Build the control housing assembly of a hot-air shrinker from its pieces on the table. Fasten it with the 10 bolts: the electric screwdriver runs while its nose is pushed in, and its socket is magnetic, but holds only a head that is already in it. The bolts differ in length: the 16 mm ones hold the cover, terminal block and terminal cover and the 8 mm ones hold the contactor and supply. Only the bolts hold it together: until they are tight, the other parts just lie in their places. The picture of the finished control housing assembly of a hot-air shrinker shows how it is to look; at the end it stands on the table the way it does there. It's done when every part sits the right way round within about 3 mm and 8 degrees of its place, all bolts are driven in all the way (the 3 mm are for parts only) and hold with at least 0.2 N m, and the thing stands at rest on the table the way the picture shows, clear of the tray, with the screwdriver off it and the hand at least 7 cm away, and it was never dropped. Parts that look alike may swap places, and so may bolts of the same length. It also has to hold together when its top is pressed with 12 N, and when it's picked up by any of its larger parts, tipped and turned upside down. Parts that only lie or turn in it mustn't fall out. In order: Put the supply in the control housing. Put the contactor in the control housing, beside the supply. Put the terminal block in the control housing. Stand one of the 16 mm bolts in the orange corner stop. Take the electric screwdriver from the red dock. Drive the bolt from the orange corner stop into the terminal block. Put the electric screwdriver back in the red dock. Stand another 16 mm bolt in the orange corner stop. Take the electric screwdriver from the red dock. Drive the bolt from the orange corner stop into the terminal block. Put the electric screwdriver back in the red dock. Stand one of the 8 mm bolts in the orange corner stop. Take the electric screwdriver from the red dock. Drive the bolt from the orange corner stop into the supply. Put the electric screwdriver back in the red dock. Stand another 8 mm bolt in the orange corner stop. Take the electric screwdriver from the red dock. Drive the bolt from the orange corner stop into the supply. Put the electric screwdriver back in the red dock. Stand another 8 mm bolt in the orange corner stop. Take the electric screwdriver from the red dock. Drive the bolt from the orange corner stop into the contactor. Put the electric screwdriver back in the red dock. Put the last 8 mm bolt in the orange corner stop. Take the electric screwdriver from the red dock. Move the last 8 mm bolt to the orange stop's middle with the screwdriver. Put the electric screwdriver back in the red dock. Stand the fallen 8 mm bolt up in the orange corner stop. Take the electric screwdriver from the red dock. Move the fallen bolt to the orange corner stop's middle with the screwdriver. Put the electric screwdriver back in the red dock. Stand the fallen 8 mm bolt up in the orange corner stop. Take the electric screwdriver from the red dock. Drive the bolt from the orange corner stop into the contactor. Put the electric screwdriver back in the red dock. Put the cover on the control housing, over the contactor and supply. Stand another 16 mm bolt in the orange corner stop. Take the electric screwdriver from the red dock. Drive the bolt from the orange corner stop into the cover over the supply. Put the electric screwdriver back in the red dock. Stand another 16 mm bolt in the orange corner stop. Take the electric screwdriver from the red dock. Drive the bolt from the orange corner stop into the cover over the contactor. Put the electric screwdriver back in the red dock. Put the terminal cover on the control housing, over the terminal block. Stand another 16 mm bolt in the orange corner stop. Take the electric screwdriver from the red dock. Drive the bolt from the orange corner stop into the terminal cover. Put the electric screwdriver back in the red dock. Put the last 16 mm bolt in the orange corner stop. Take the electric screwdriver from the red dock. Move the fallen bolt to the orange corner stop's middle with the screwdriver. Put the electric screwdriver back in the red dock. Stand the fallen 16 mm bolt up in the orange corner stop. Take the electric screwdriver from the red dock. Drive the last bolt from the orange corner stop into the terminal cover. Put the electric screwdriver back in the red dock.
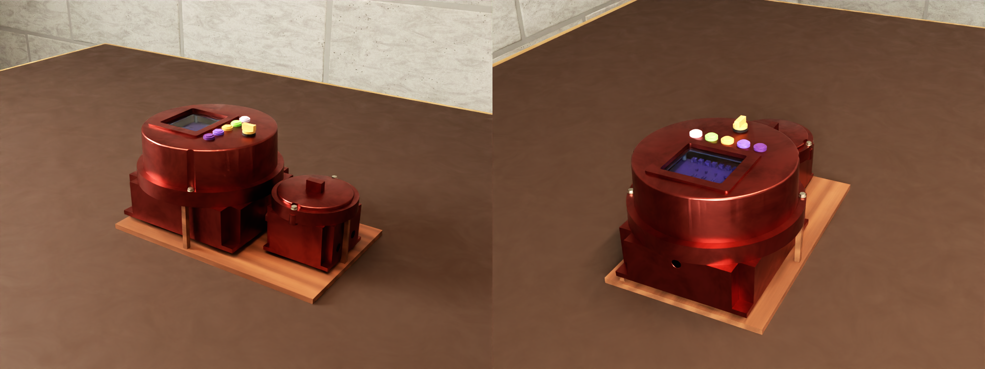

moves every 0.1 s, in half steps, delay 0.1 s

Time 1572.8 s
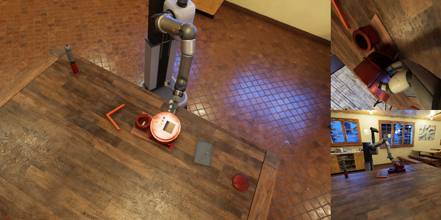C558 R531758402467486406496599487020t512524604i517557605m503556605r489559602e546670468

R503516512i501502500m500504500r501501500
Rt501507499i500497500m500498500
Rt501516496i500492498m500494498r500499500
Rt502525492i500486497m500491498
